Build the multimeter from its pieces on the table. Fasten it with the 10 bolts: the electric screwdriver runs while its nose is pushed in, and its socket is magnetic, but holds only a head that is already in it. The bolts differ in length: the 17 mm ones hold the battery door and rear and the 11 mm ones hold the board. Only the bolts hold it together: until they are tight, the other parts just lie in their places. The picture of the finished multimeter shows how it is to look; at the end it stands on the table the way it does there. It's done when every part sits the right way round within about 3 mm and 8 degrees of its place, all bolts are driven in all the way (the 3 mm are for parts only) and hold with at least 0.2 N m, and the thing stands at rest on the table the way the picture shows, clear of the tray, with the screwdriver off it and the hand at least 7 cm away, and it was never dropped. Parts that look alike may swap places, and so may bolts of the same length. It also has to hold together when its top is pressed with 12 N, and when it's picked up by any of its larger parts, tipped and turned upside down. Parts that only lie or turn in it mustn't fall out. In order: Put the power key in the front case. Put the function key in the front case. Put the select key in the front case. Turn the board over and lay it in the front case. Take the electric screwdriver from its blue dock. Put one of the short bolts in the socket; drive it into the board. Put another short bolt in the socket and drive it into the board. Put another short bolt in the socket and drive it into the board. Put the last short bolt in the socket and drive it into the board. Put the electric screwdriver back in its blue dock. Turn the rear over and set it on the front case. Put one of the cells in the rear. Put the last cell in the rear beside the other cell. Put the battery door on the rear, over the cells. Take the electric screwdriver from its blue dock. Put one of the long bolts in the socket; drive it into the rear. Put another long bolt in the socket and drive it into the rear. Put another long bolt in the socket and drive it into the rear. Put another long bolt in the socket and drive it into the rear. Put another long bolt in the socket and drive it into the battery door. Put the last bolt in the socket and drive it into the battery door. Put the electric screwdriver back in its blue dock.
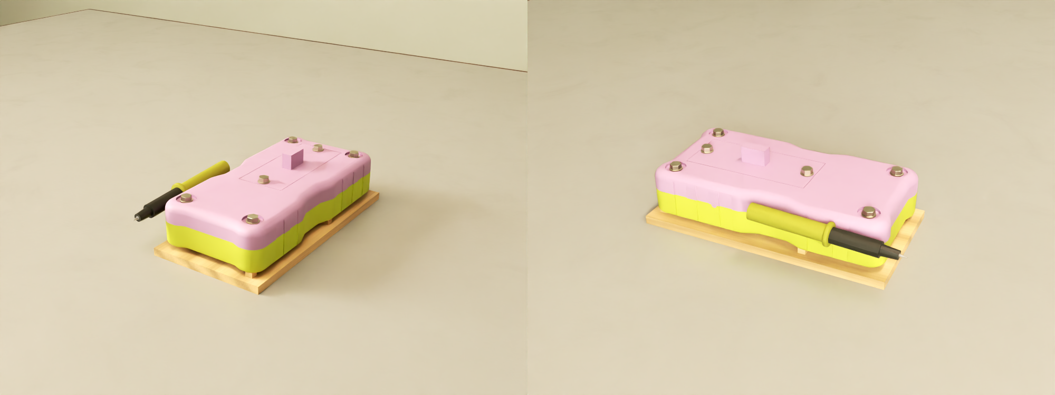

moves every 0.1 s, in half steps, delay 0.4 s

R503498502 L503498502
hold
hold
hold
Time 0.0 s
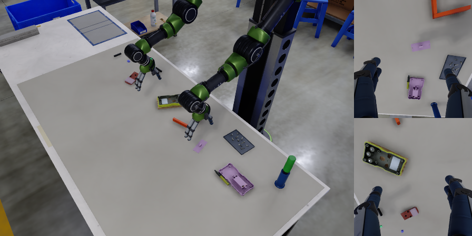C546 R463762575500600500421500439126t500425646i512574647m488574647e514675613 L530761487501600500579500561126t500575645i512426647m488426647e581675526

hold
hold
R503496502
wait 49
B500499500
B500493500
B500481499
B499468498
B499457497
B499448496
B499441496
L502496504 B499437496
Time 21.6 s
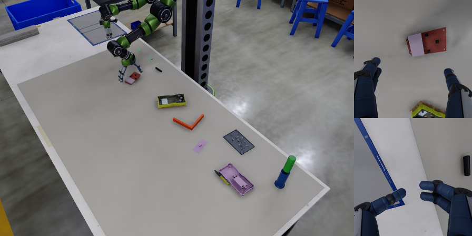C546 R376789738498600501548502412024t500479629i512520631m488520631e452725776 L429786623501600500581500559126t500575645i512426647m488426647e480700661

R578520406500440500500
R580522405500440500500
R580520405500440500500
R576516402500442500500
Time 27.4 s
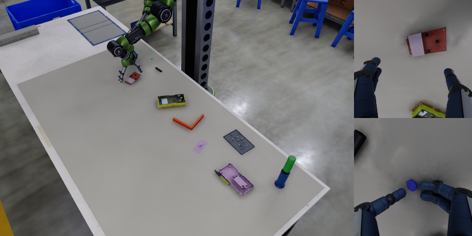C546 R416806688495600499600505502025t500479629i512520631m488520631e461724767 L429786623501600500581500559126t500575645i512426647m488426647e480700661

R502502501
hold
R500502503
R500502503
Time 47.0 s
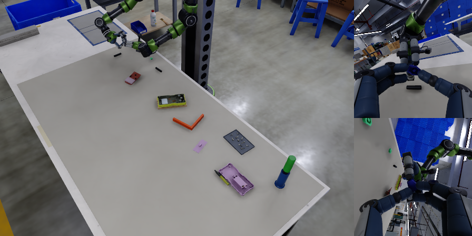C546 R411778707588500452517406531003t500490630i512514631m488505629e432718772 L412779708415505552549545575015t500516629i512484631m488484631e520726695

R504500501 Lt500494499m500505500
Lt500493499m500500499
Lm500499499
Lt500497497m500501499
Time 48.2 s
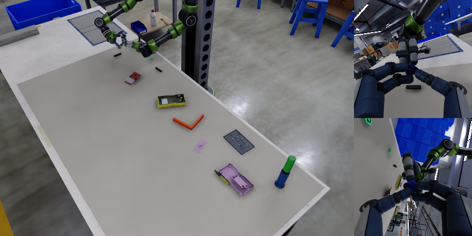C546 R410778707588500452517406531003t500490630i512514631m488505629e432718772 L412779708415505552549545575006t500512631i512483631m488495629e521726695

Rt500495500i500504500m500505500 Lt500495497
Rt500491500i500508500m500511501
Rt500489499i500508499m500514501
Rt500493500i500504499m500515502
hold
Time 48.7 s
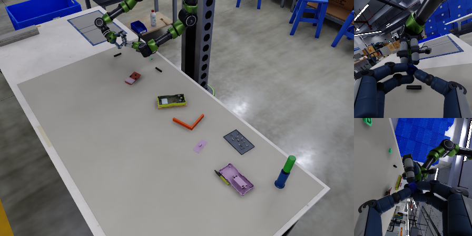C546 R411778707588500452517406531008t500487630i512516632m488508629e432718772 L412779708415505552549545575006t500511630i512482631m488495629e520726695

Rm500503501
Rm500499500
Rm500498500
hold
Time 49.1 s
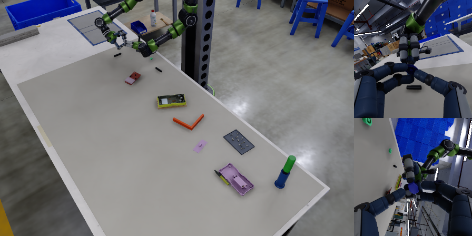C546 R411778707588500452517406531029t500477630i512523631m488523630e432718772 L412779708415505552549545575006t500511630i512482631m488495629e520726695

hold
R498498503
R489498507
R475498516
R460500525
R455500528
R457500525
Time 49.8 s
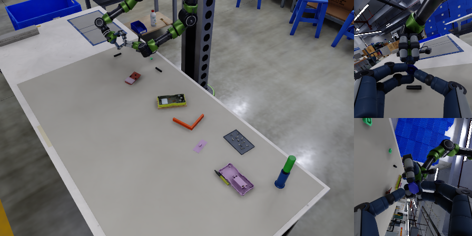C546 R410778708588500452517406531028t500477630i512523631m488522630e432718772 L412779708415505552549545575006t500511630i512482631m488495629e520726695

R474500517
R487500510
hold
Li500506498
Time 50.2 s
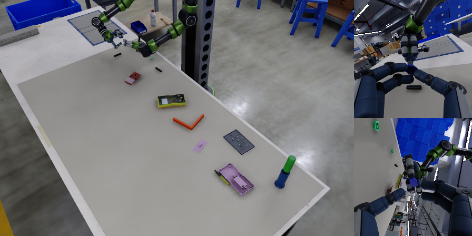C546 R403778712588500452517406531028t500477630i512523631m488522630e424714771 L412779708415505552549545575006t500511630i512482631m488495629e520726695

hold
hold
hold
Li500506497
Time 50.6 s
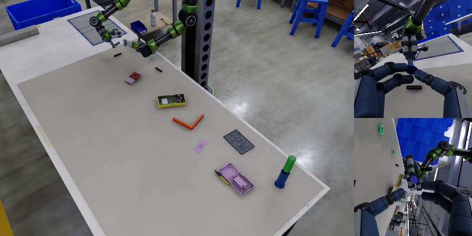C546 R401778713588500452517406531028t500477630i512523631m488522630e421713771 L412779708415505552549545575006t500511630i512482631m488495629e520726695

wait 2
L505498497497500500500
L512498484493498499500
L527498465486496499500
L547498437476494499500
L564502415467490497500
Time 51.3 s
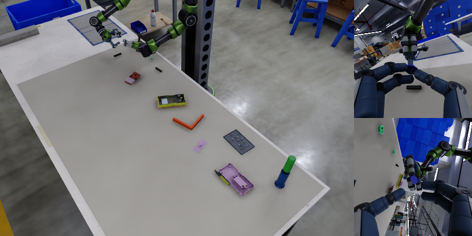C546 R401778713588500452517406531028t500477630i512523631m488522630e421713771 L412779708415505552549545575006t500511630i512482631m488495629e520726695

L572506399462488493500
L575510394462486490500t500497498
L577510395461486488500
L578512401461486485500
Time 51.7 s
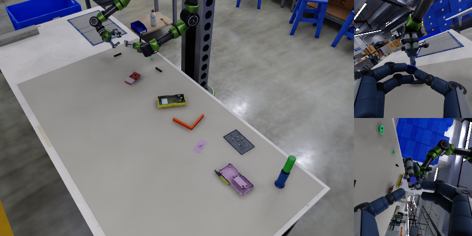C546 R401778713588500452517406531028t500477630i512523631m488522630e421713771 L417779701414511549547552571005t500511630i512482631m488495629e527727697

L578514401461486482500
L575514398460486479500
L573512394463486476500
L573508394465486473500
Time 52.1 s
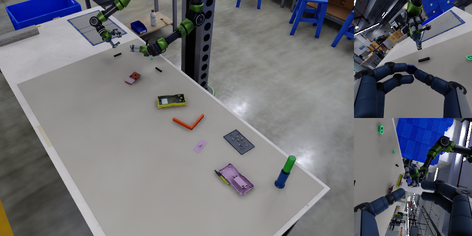C546 R401778713588500452517406531028t500477630i512523631m488522630e421713771 L429781682411526538546565561006t500511630i512482631m488495629e535727702

L573508394467486471500
L571508396468486470500
L572510399469486468500
L573510400472488465500
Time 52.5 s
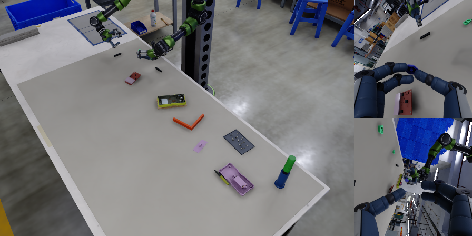C546 R401778713588500452517406531028t500477630i512523631m488522630e421713771 L442784664413544523550572549006t500511630i512482631m488495629e537727705

L576512400474488465500
L576512397476488463500
L571510396478488460500
L566510397481488460500
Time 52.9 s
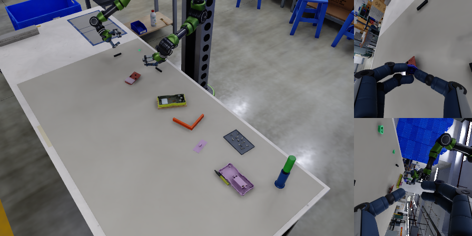C546 R401778713588500452517406531028t500477630i512523631m488522630e421713771 L455786645422562507559570540005t500511630i512482631m488495629e536727704

L564510395485490458500
L566512397486490456500t500497499
L570510395490490454500
L572510399493490454500
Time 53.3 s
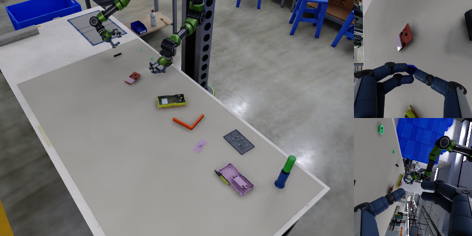C546 R401778713588500452517406531028t500477630i512523631m488522630e421713771 L468788627437577493571561535005t500511630i512482631m488495629e532727699

L571510400499492453500
L566512407501492453500
L559510412509494453500
L554512418510494455500
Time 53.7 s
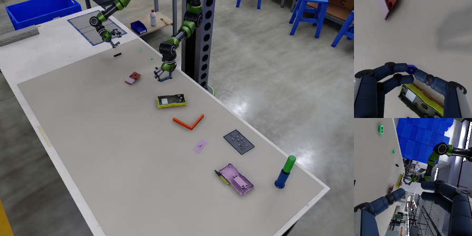C546 R401778713588500452517406531028t500477630i512523631m488522630e421713771 L480791609459590483582544536005t500511630i512483631m488495629e527726687

L548514426512496459500
L540518440510496467500
L526518460507498478500
L516514480
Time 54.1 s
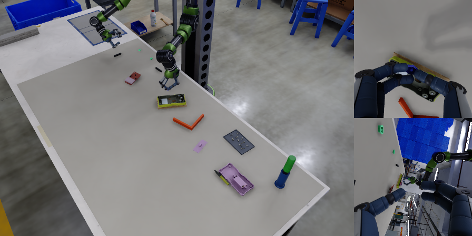C546 R401778713588500452517406531028t500477630i512523631m488522630e421713771 L492793592485598484589520540005t500511630i512483631m488495629e519721669

L507506495502500494500
L504500501500500497500
hold
hold
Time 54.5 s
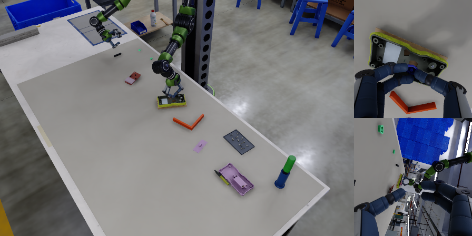C546 R401778713588500452517406530028t500477630i512523631m488522630e421713771 L498796582504599490590501543005t500511630i512483631m488495629e513713655

hold
Lt500496498
hold
Lt500496497i500504499
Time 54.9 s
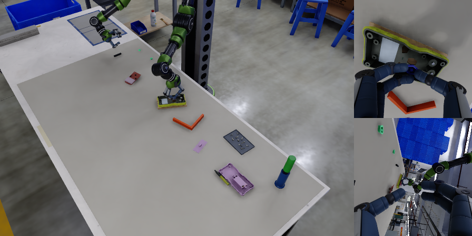C546 R401778713588500452517406531028t500477630i512523631m488522630e421713771 L499797582506599490590499543005t500511630i512483631m488495629e513712654

hold
hold
Lt500496498
hold
hold
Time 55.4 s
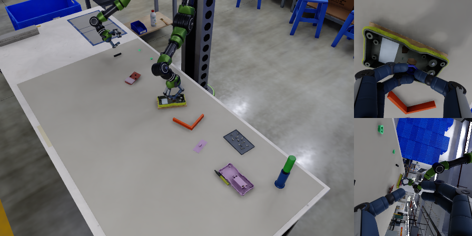C546 R401778713588500452517406531028t500477630i512523631m488522630e421713771 L499797582506599490590499543005t500510630i512482631m488495629e513712654

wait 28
L502500501
L502504501
L503510502502500501500
L503518502
L502522504502502501500
L500520503
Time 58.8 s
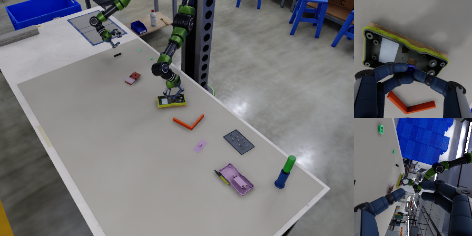C546 R401778713588500452517406531028t500477630i512523631m488522630e421713771 L499797582506599490590499543004t500510629i512482632m488495629e513712654

L500514503
L502506501500500500500
hold
Li500505498m500501500
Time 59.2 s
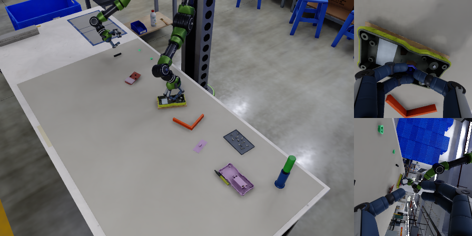C546 R401778713588500452517406531028t500477630i512523631m488522630e421713771 L499801582505599491591499542004t500509629i512482632m488495629e512711652

hold
hold
hold
Lt500497498
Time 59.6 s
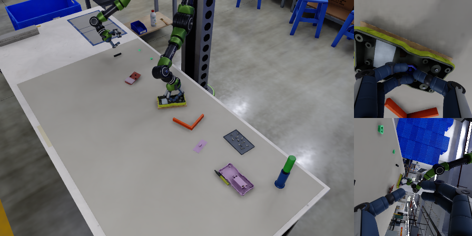C546 R401778713588500452517406531028t500477630i512523631m488522630e421713771 L499802582505599491591499542003t500509629i512483632m488496629e512710651

hold
hold
hold
hold
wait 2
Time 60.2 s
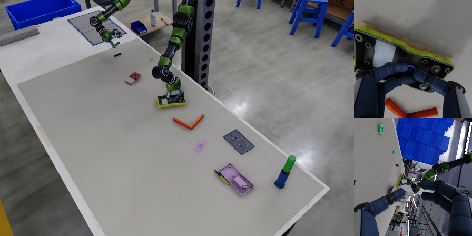C546 R401778713588500452517406531028t500477630i512523631m488522630e421713771 L499802582505599491591499542003t500509629i512483632m488496629e512710651

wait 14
L502500504502498501500
L505502504503498500500
L505504504503498500500
hold
L502502504
hold
L503502502
hold
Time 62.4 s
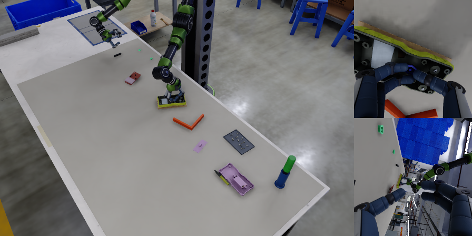C546 R401778713588500452517406531028t500477630i512523631m488522630e421713771 L500803582505600493590498543003t500509629i512483632m488496629e512709650

L502504501
L502498501
hold
hold
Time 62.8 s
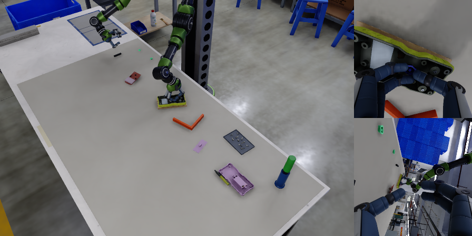C546 R401778713588500452517406531028t500477630i512523631m488522630e421713771 L500803582505600493590498543002t500508628i512483632m488496629e512709649

hold
hold
hold
hold
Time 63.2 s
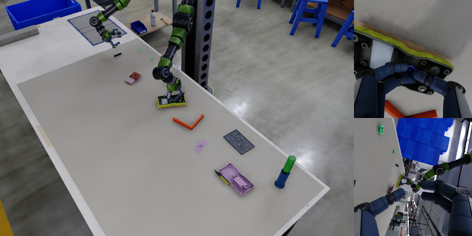C546 R401778713588500452517406531028t500477630i512523631m488522630e421713771 L500803582505600493590498543002t500508628i512483632m488496629e512709650

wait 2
L502500501500496500500
L502500501500492500500
L503500502500498500500
L503500502500510500500
L503500502500510500500
L500500503500496500500
hold
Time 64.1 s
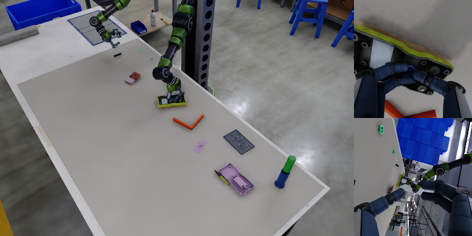C546 R401778713588500452517406531028t500477630i512523631m488522630e421713771 L500803582506600493589498545002t500508628i512483632m488496629e511709649

L502500501500496500500
L502500501499506502500
L502500501499510502500
L502500501500506500500
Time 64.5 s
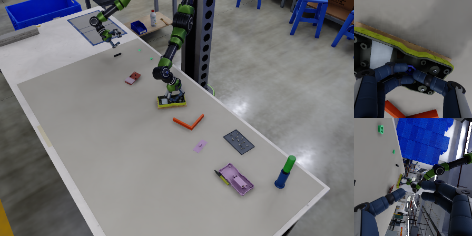C546 R401778713588500452517406531028t500477630i512523631m488522630e421713771 L500803582506600493590498544002t500508628i512483632m488496629e511709649

L502498501500498500500
hold
L502500501
hold
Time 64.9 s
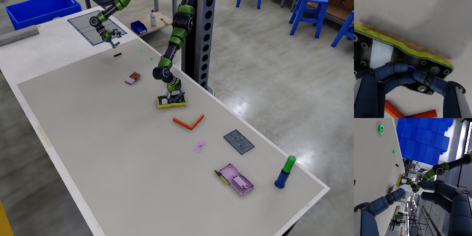C546 R401778713588500452517406531028t500477630i512523631m488522630e421713771 L500803582505600493591499542002t500508628i512483632m488496629e512710650

hold
hold
hold
hold
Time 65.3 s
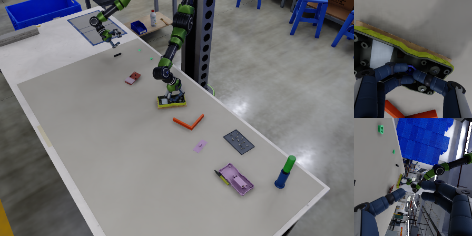C546 R401778713588500452517406531028t500477630i512523631m488522630e421713771 L500803582505600493590498543002t500508628i512483632m488496629e512709650

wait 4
L502500501500496500500
L503500500500490500500
L502500501500498500500
L503500502500516500500
L502500504500514500500
L500500503500492500500
hold
